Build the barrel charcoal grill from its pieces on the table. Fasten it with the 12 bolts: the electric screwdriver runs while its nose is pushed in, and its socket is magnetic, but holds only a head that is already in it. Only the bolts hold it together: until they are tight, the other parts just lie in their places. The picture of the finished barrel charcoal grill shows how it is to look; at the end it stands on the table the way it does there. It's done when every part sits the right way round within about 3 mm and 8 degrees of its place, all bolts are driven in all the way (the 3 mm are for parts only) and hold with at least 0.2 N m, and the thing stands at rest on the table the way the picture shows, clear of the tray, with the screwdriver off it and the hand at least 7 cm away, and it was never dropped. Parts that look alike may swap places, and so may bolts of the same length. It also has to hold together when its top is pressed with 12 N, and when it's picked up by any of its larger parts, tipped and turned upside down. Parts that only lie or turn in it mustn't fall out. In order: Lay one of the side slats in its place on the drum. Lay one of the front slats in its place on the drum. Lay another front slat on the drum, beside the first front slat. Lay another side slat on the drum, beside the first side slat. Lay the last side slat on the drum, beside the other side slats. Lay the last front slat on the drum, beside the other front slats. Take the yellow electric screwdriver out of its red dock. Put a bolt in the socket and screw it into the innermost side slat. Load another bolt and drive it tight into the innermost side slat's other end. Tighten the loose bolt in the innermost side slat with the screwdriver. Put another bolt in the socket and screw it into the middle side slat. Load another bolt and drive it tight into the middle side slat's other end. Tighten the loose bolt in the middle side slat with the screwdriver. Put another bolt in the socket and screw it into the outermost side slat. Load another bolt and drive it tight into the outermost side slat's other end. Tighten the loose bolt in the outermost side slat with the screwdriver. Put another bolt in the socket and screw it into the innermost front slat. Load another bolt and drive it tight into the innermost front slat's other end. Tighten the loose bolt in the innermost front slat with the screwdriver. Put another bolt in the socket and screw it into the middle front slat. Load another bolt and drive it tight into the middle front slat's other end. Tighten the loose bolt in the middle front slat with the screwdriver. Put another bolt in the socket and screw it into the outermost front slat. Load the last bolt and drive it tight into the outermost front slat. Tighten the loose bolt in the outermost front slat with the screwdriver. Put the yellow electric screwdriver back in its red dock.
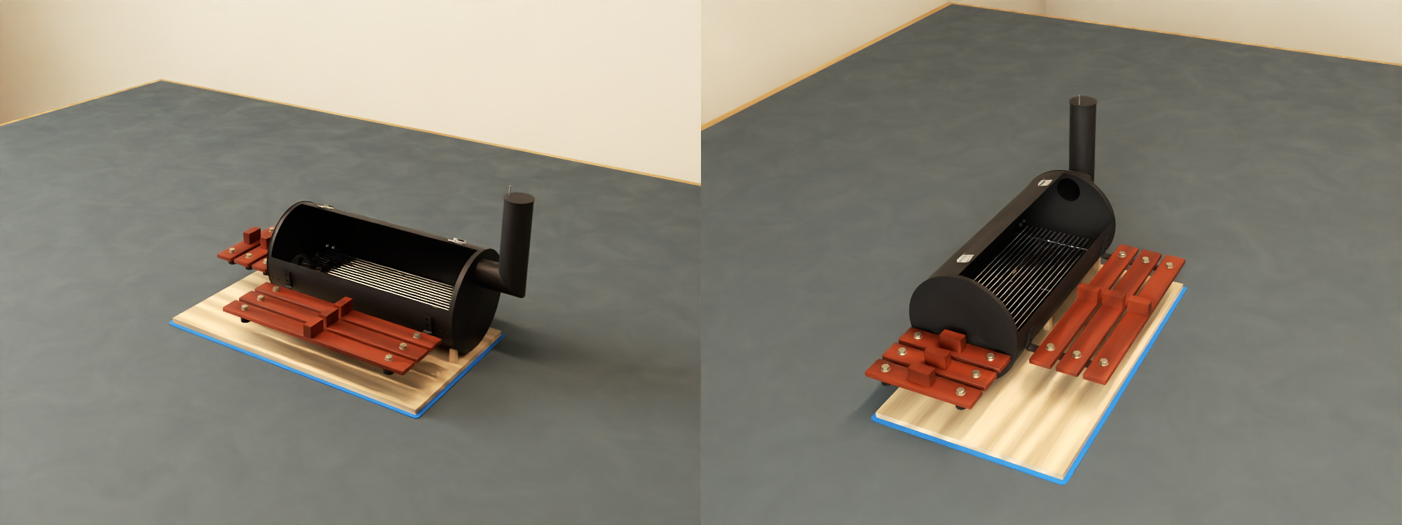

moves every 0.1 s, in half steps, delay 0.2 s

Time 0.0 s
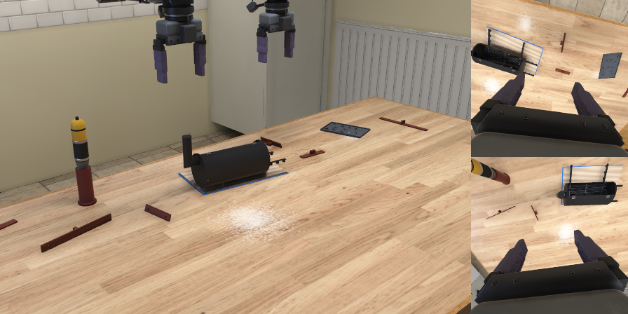C523 R470580561500600499577501564094e418534633 L531589646500600500577500564094e495542729

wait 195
B501500500
B507502500
B517505500
B527509500
B537512500
B546514500
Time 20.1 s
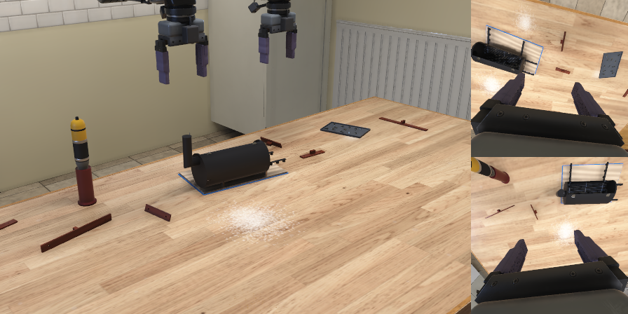C523 R474581558500600499577501564094e423534630 L535590643500600500577500564094e501542726

B552516501
B557518501
B560519500
B562520500
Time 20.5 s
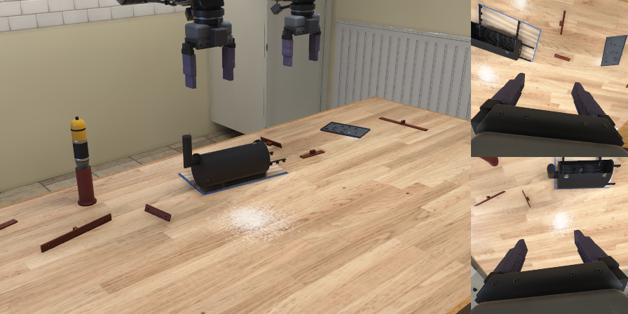C523 R496580545500600499577501564094e443534617 L557589630500600500576500564094e521542713

B562520501
B560519501
B556517500
B551516500
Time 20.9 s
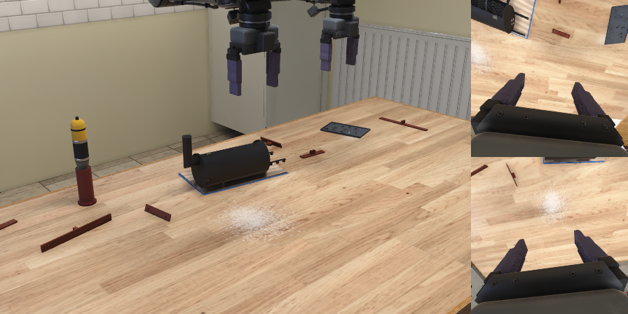C523 R518580531500600499577501564094e468534602 L579589616500600500576500565094e545542698

B544514500
B535511500
B525508500
B515505500
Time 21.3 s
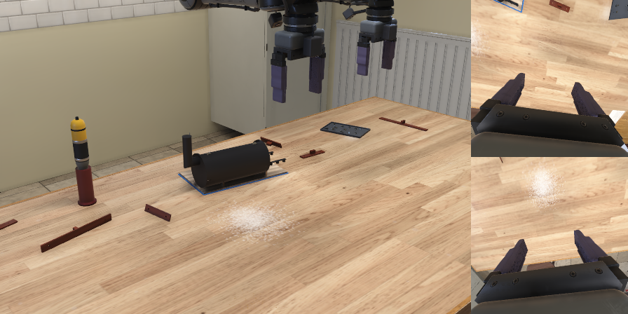C523 R537580519500600499577501564094e485534590 L598589604500600500576500565094e563542687

hold
hold
hold
hold
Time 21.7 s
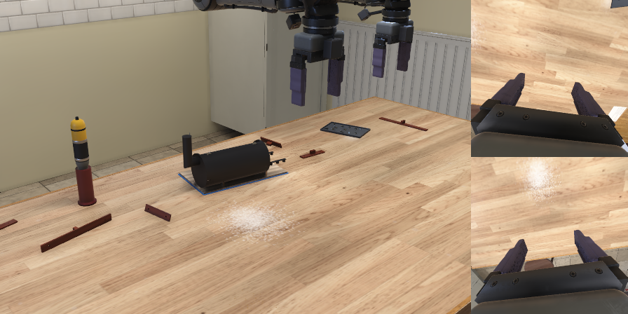C523 R542580516500600499577501564094e489534588 L603589601500600500576500565094e566542684

hold
hold
hold
hold
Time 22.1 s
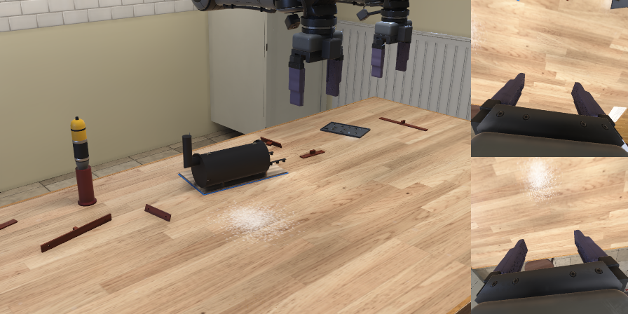C523 R542580516500600499577501564094e489534588 L602589601500600500576500565094e566542685

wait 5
R500508500 L500508500e500508500
R500524500e500524500 L500524500e500524500
R500538500e500540500 L500538500e500540500
R500548500e500550500 L500548500e500550500
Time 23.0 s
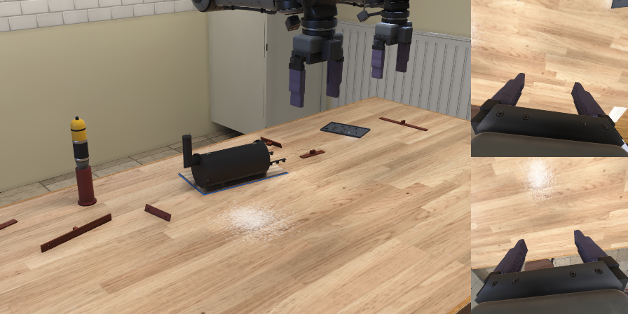C523 R542584516500600499577501564094e489536588 L602593601500600500576500565094e566544684

R500554500e500556500 L500554500e500556500
R500556500e500560500 L500554500e500560500
R500550500e500558500 L500550500e500560500
R500538500e501552498 L500538500e500552500
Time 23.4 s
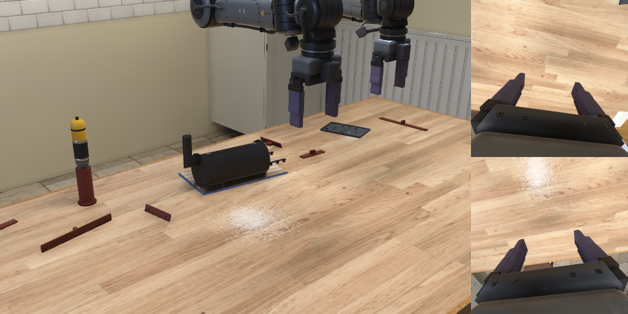C523 R542595516500600499577501564094e489546588 L602603601500600500576500565094e566554685

R500522500e501538498 L500522500e500538500
L500508500
hold
hold
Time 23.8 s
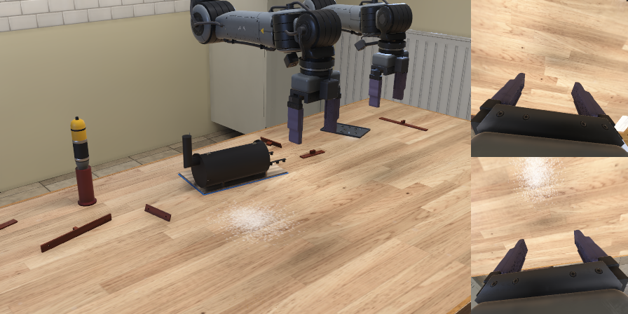C523 R542600516500600499577501564094e489554588 L602609601500600500576500565094e566562685

hold
hold
hold
hold
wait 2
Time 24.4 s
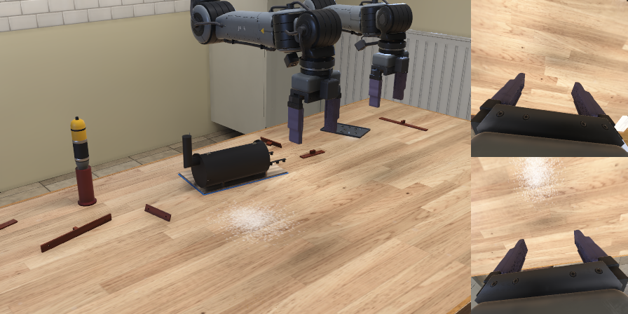C523 R542600516500600499577501564094e489553588 L602609601500600500576500565094e566561684

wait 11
L503500499
L506502496500504496500
L514502492497508490500
L523504490494514487500
L532506485492518482500
L538506480492524476500
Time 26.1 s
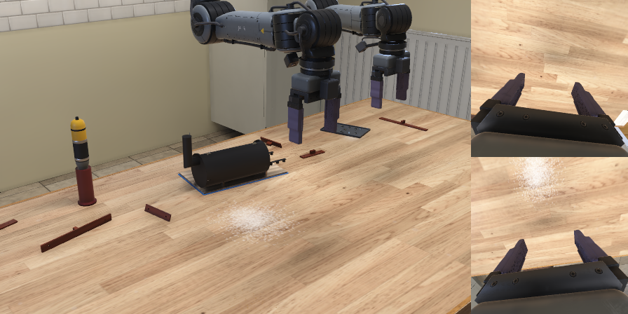C523 R542600516500600499577501564094e489553588 L605610600507600498580496560094e569561686

L542508480491530473500
L544512481492534471500
L545516483492538471500
L545522490492544471500
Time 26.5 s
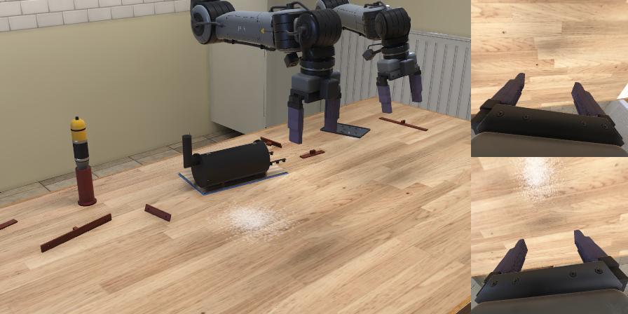C523 R542600516500600499577501564094e489553588 L614611595525596489589482542094e581560690

L544528498495548470500
L542536512498552473500e579468544
L543544528501554477500e581460547
L544552547505554481500e577454550
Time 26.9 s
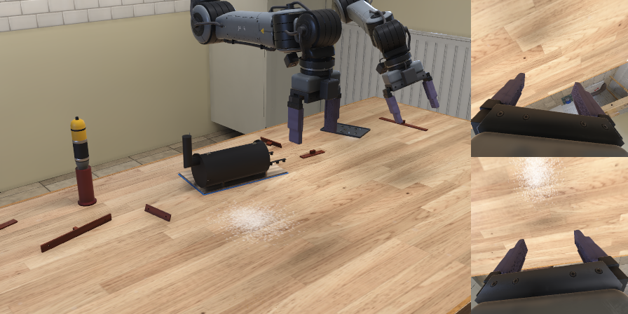C523 R542600516500600499577501564094e489553588 L624617594539588474592462509094e597554699

L544558569510552485500e574448553
L545562593514550491500e571440556
L546564617519548497500e566434556
L550560640521542502500e559430558
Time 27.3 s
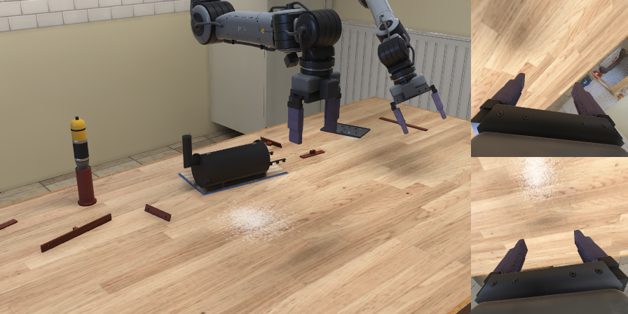C523 R542600516500600499577501564094e489553588 L633630609537586465583452470094e614543710

L551552660524536505500e552426559
L550542674525532508500e545424556
L546530684525526512500e535426554
L541518686525518514500e527428551
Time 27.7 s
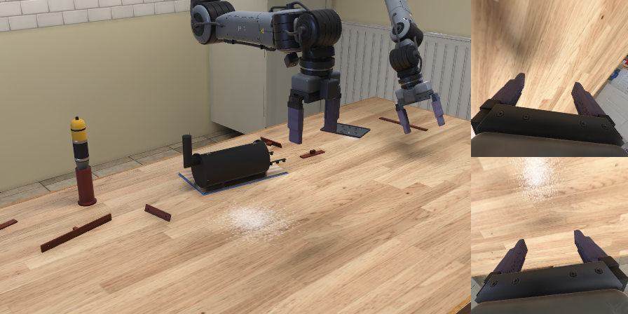C523 R542600516500600499577501564094e489553588 L643642643525592471570462440094e625527723

L533506683525514514500
L526496676522508515500e513438544
L518488662519504516500
L515480641516502513500e507448533
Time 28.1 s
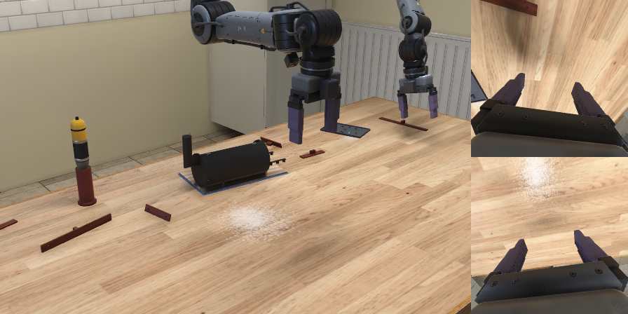C523 R542600516500600499577501564094e489553588 L650644684512598486566482427094e630512734

L506480623515500512500
L502480598511498511500
L501484574510498508500
L499490547507498505500
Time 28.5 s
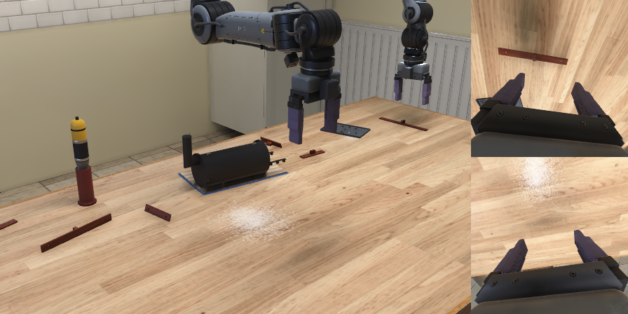C523 R542600516500600499577501564094e489553588 L652639713502600497567497426094e630502741

L498496521
L498498506
hold
L502500501
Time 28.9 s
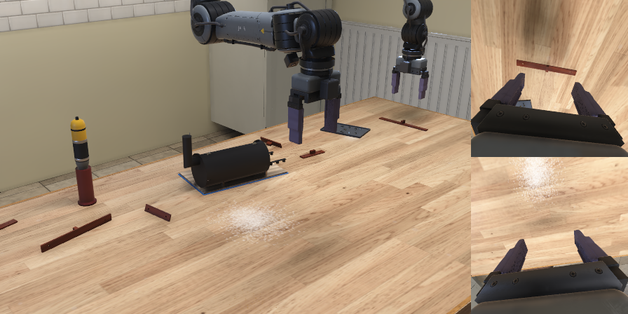C523 R542600516500600499577501564094e489553588 L652638718501600499568499426094e630500743

hold
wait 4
L500504500499500502460
L500524500499500502460
L501546498500500500460
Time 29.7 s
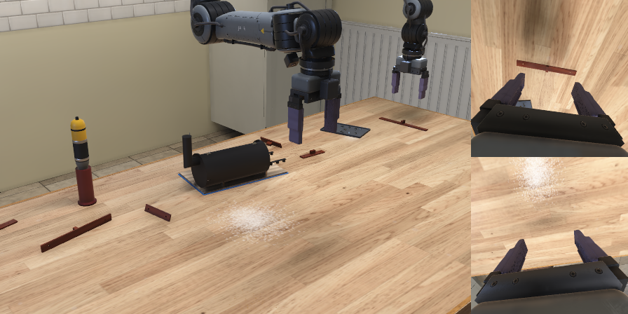C523 R542600516500600499577501564094e489553588 L652638718501600499568499426094e630500743

L499562497e501550464
L500564500500500500460
L503548499500500500460
L499530502502500501468
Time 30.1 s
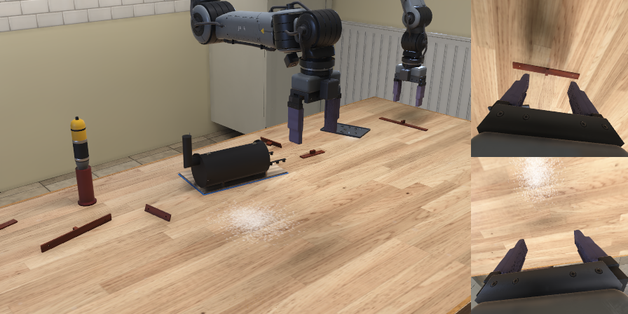C523 R542600516500600499577501564094e489553588 L652649718500600499568500426063e629510736

L500516500
L500510500
hold
hold
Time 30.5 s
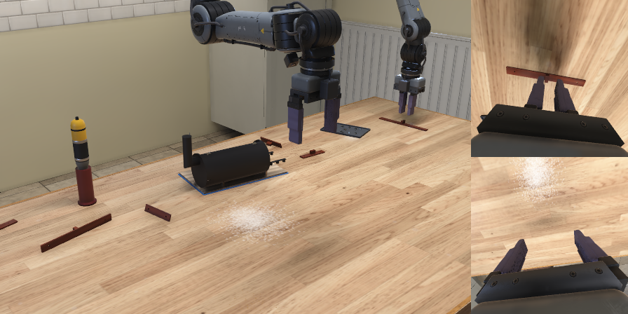C523 R542600516500600499577501564094e489553588 L652655718499600500568500426024e629515733

L502500501
hold
hold
hold
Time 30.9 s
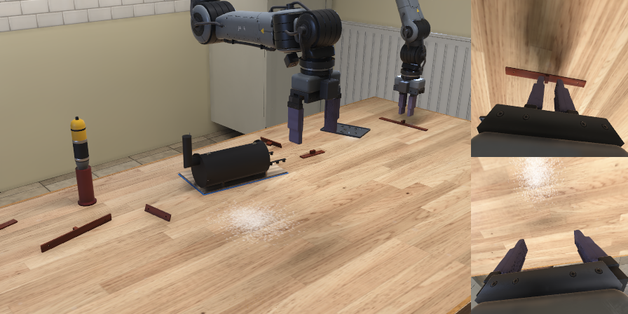C523 R542600516500600499577501564094e489553588 L652655718499600500568500426024e629515733

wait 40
L498506499
L497514503
L496520505501500498500
L494522504
L497522501
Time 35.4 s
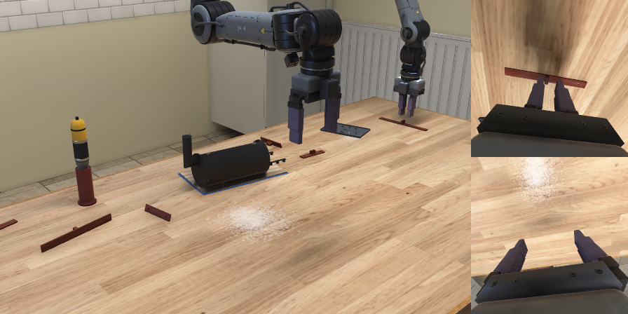C523 R542600516500600499577501564094e489553588 L652657718499600500568500426024e628517732

L497520501
L499514502
L499510502
L500506500
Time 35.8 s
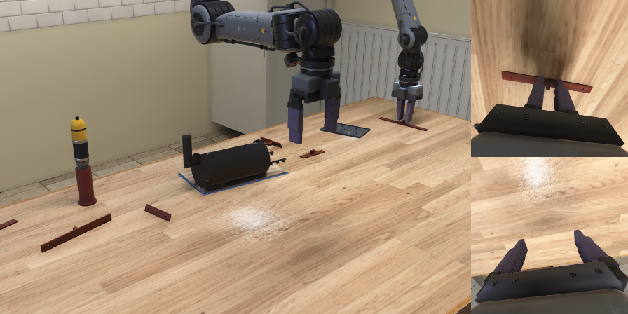C523 R542600516500600499577501564094e489553588 L651662719500600500568500426024e626521730

hold
hold
L500500500500500500476
hold
hold
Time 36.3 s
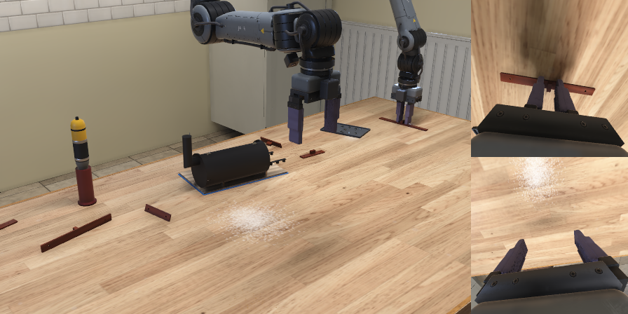C523 R542600516500600499577501564094e489553588 L651663719500600500568500426024e626522729

hold
hold
hold
hold
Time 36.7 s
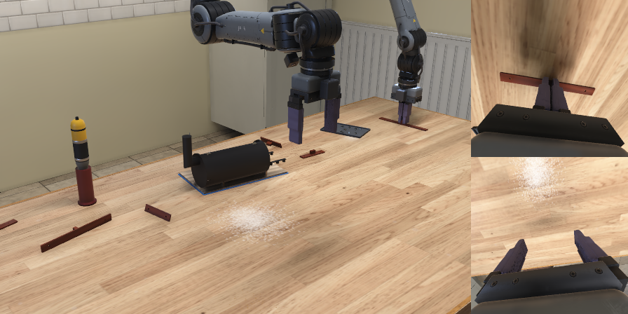C523 R542600516500600499577501564094e489553588 L651663719500600500568500426007e626522729

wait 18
L500486500
L501464498
L493444495500496500500
L480432492500490500500
L457440483499476502500
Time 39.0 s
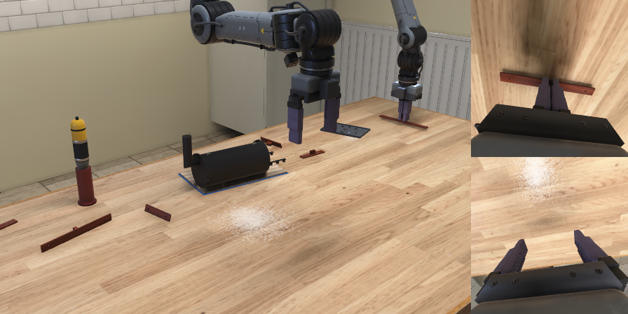C523 R542600516500600499577501564094e489553588 L651658719500600500568500427007e628515734

L435460474499460502500
L424478468500450500500
L426486469500448500500
L432488471499448502500
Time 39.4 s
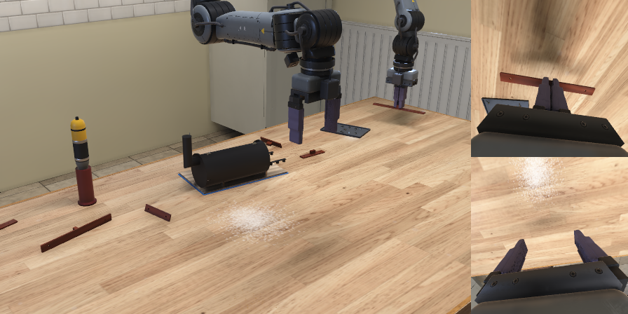C523 R542600516500600499577501564094e489553588 L640646714500600500583500444007e629506741

L434488470499448502500
L434484472500448500500
L433482474500448500500
L431478473500450500500
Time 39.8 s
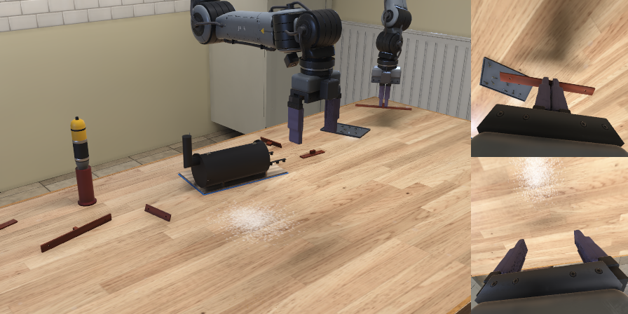C523 R542600516500600499577501564094e489553588 L626643707500600500598500481007e628505743

L430474470500454500500
L438474471500466500500
L454480480500484500500
L474488490500494500500e504498495
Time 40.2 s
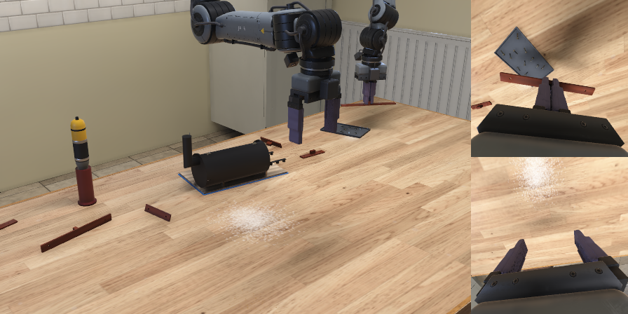C523 R542600516500600499577501564094e489553588 L609637700500600500598500519007e627506744

L491496496
L499498497
hold
hold
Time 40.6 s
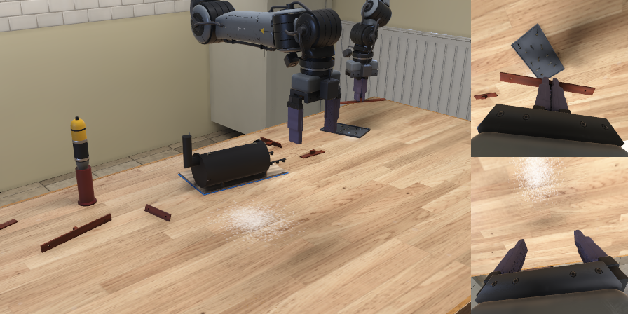C523 R542600516500600499577501564094e489553588 L606636699501600500597500522007e627506743

hold
hold
B500496500
B500487500
B500477500
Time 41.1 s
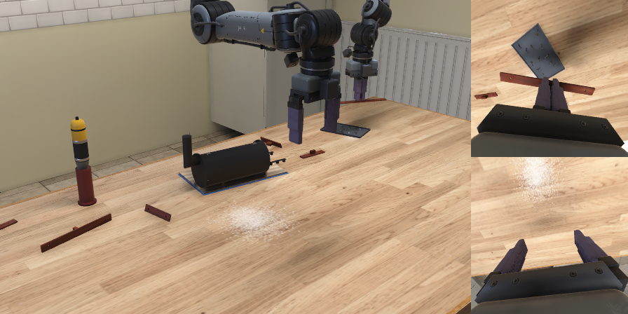C523 R542600516500600499577501564094e488553588 L606636699501600500598500522007e627505743

B500468500
B501459500
B501451500
B501445499
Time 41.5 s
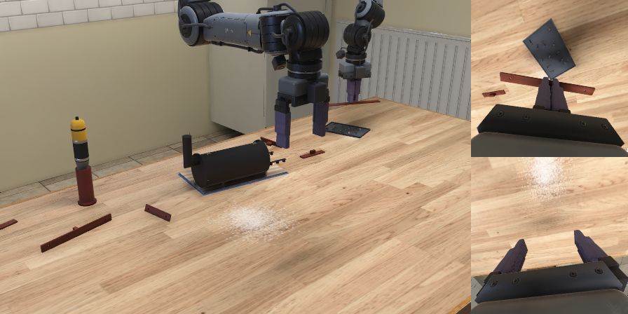C523 R532600507500600499577501564094e478553579 L596636690500600500598500522007e617505734

B501441499
B501437500
B500434500
B500433500
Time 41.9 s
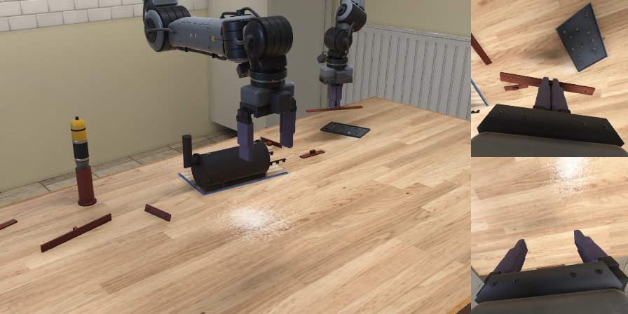C523 R509600487500600499577501564094e458553562 L573636670500600500598500522007e597505717

B501433500
B501435500
B501439499
B501444499
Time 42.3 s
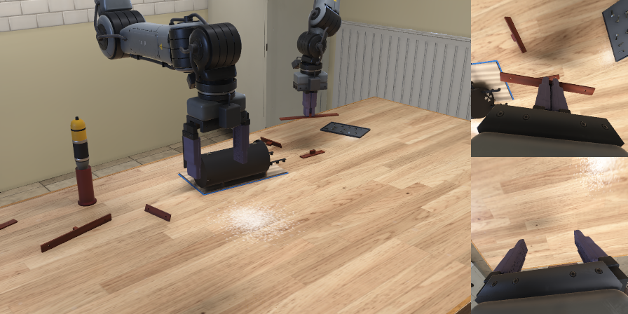C523 R489600470500600499577501564094e436553543 L553636653500600500598500522007e575505697

B501449500
B500456500
B500464500
B500474500
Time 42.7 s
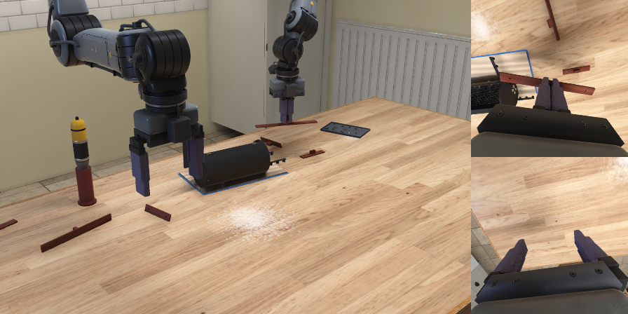C523 R469600454500600499577501564094e418553528 L534636636500600500598500522007e557505682

B500483500
B500492500
hold
hold
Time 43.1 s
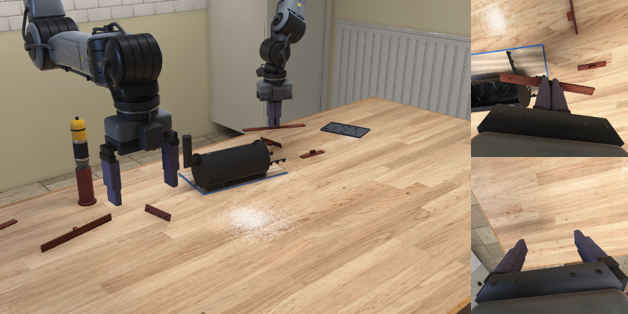C523 R464600450500600499577501564094e412553522 L529636632500600500598500522007e551506677

hold
hold
hold
hold
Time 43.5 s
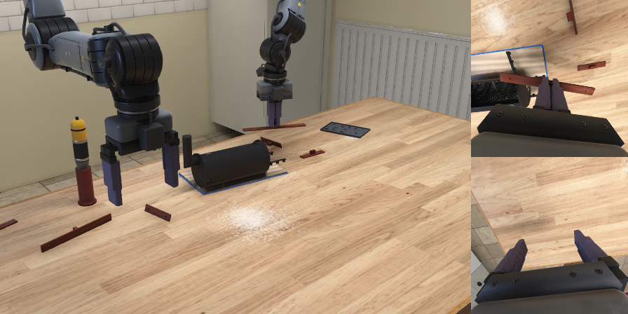C523 R465600450500600499577501564094e412553522 L530636633500600500598500522007e551505677

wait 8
L498498499
L478492491500498500500
L453486484500494500500
L426486475500486500500
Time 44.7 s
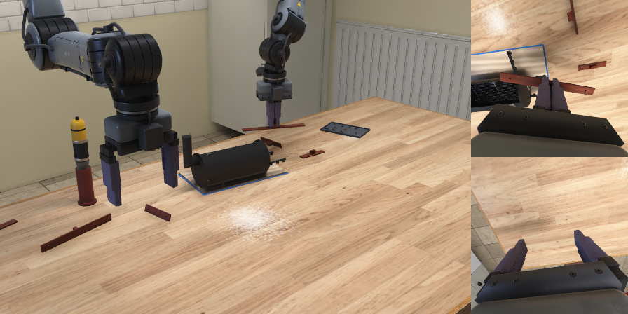C523 R465600450500600499577501564094e412553522 L528635632500600500597500522007e551506677

L407488468500480500500
L397496466502476501500
L397504466502476501500
L398516469500478500500
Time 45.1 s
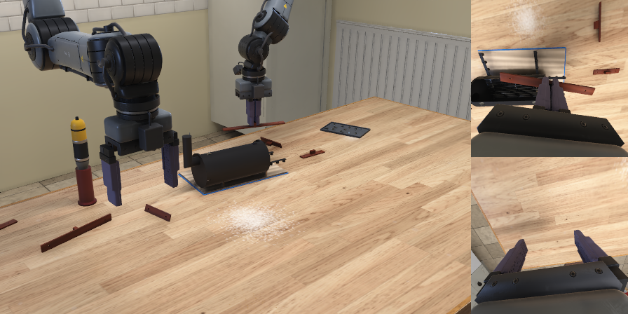C523 R465600450500600499577501564094e412553522 L509633625500600500593500536007e549514674

L402530470499478502500e466574467
L429552472499484502500
L464568471500492500500
L488560480
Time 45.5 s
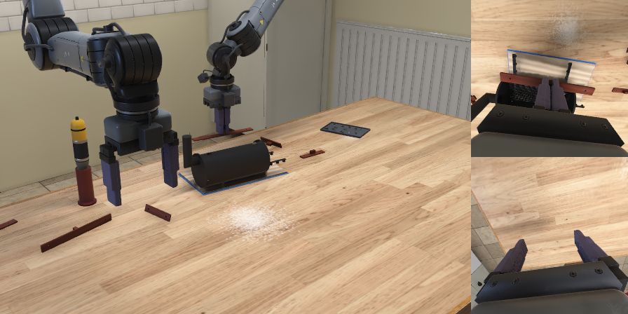C523 R465600450500600499577501564094e412553522 L488642618499600500586500550007e541530667

L501540487
L505524493
L503512497
L501506498
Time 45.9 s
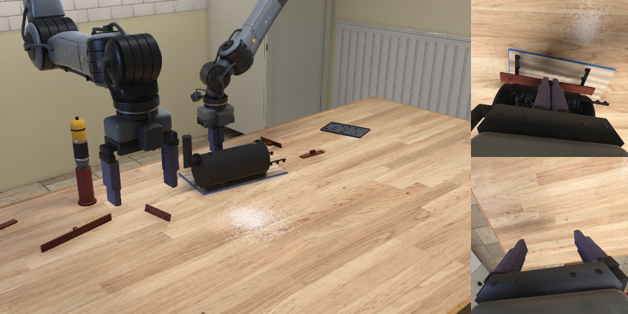C523 R465600450500600499577501564094e412553522 L488650615500600500586500551007e537536663

hold
hold
hold
hold
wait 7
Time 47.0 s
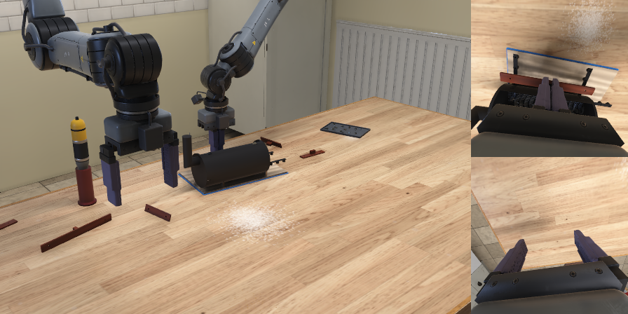C523 R465600450500600499577501564094e412553522 L488651615500600500586500551007e537537663

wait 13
L503502499
L503504497
L506508496502500501500
L506510496
L505510498
L503510497
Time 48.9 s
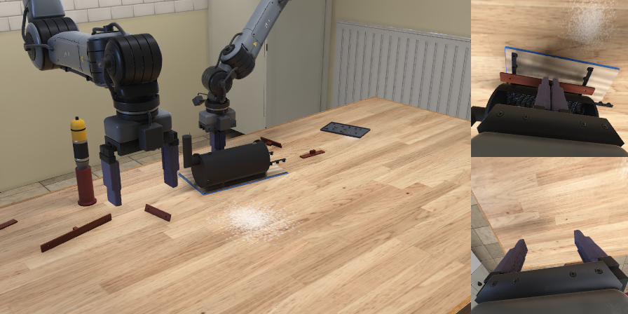C523 R465600450500600499577501564094e412553522 L489652614499600501586500551007e537538662

L503508499
L500506500
L500504500
hold
